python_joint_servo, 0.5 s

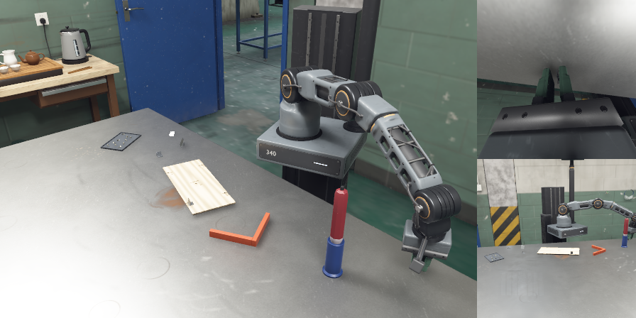R joints -48 74 42 7 71 -142, 447 462 789, -17 -3 -98, 13 -99 1, 13. Torso joints 480. Base. Camera 1324 462 1477, -77 -43 -47, -48 88 -2
arm.servo_j([-0.840, 1.297, 0.739, 0.117, 1.239, -2.476])
arm.gripper.move(0.013)
torso.move(0.480)
base.move(0.000, 0.000, 0.000)

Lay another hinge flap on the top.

arm.servo_j([-0.836, 1.356, 0.666, 0.116, 1.254, -2.479])
